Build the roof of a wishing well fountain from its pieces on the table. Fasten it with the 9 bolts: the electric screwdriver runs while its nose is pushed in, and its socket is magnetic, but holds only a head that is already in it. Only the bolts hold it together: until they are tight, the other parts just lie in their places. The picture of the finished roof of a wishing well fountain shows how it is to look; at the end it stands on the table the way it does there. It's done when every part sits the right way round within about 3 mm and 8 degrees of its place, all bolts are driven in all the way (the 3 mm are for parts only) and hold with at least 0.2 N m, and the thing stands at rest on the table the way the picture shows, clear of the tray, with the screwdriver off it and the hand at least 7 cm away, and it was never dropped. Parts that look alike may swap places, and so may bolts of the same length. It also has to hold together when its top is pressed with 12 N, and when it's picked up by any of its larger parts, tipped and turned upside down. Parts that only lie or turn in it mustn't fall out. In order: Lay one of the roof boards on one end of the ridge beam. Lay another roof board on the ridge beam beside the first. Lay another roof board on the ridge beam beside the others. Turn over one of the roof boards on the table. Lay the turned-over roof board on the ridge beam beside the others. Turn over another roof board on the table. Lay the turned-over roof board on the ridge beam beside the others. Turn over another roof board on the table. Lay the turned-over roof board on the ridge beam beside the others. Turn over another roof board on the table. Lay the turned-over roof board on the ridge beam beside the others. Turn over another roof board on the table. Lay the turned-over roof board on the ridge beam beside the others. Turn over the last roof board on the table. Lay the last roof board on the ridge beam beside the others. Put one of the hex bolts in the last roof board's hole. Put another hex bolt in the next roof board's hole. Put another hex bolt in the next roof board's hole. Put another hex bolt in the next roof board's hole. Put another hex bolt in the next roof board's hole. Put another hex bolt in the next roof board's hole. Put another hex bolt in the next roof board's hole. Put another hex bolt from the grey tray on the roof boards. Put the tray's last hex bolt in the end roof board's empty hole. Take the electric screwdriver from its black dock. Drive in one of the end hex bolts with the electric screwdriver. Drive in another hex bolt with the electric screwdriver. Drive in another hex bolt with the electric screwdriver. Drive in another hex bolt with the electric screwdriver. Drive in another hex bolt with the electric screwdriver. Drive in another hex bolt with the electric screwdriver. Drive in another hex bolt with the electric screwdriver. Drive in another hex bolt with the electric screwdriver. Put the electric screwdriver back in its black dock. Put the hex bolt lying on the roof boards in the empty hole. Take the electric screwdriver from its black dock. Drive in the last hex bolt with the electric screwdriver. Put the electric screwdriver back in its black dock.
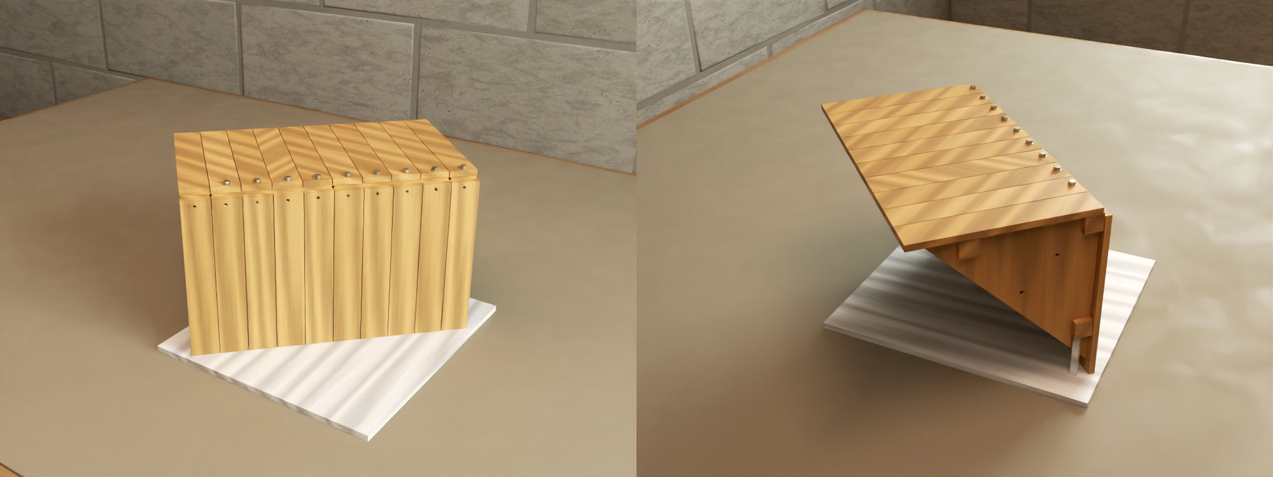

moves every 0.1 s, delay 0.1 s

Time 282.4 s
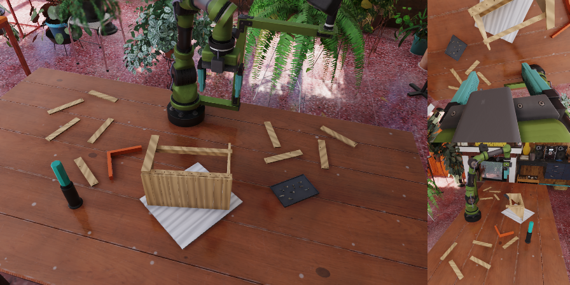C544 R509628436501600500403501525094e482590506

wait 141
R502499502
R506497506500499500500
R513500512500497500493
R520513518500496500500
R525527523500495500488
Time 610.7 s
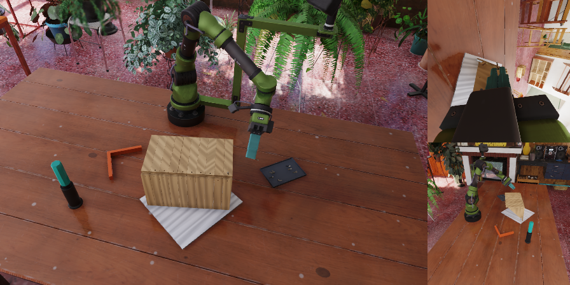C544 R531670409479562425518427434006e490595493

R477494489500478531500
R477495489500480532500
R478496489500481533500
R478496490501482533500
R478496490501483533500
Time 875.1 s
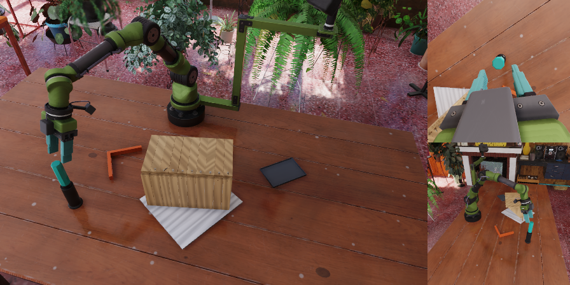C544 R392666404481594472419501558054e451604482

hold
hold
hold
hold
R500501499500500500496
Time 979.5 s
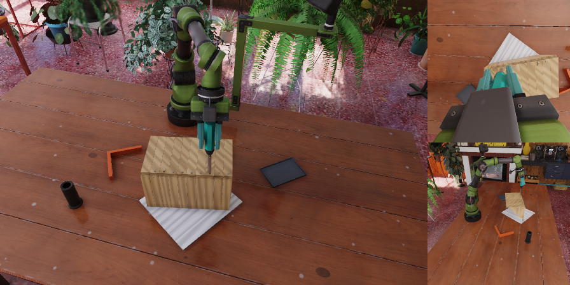C544 R503644395499594466400501504032e482596489

hold
R501503500
R500505500
R499506500
R499506500
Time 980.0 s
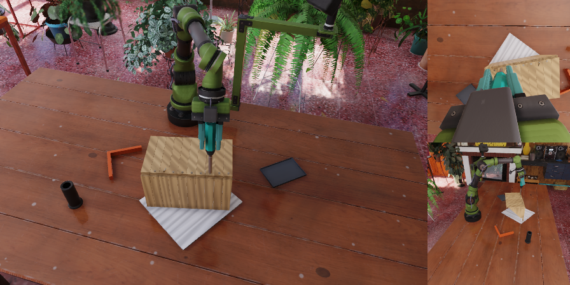C544 R503645395500594466400501504032e482596489

R499507499
hold
R500505499
R500505500
hold
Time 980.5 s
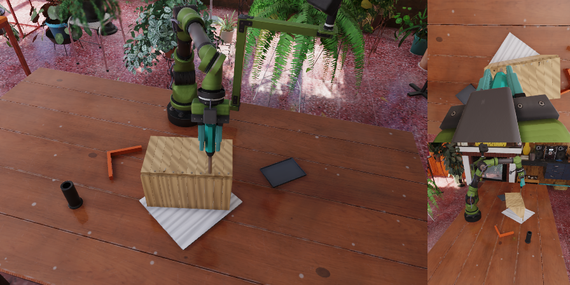C544 R503645395500594467400501504032e482596489

hold
R500505499
hold
hold
hold
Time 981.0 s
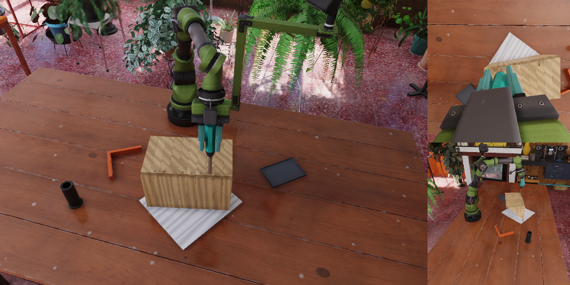C544 R503646395499594467400501504032e482596489

hold
R500505500
hold
hold
hold
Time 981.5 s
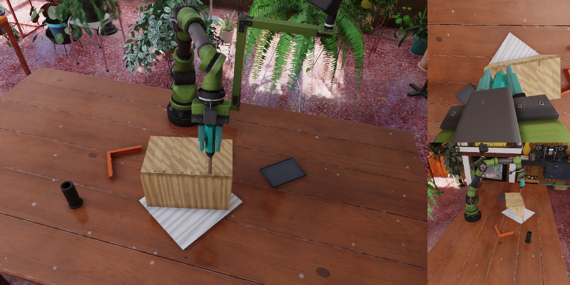C544 R503646395499594467400501504032e482596489

hold
hold
hold
hold
hold
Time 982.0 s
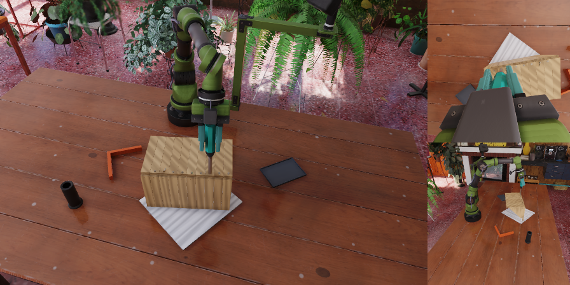C544 R503646395499594467400501504032e482596489

hold
hold
R500505499
hold
hold
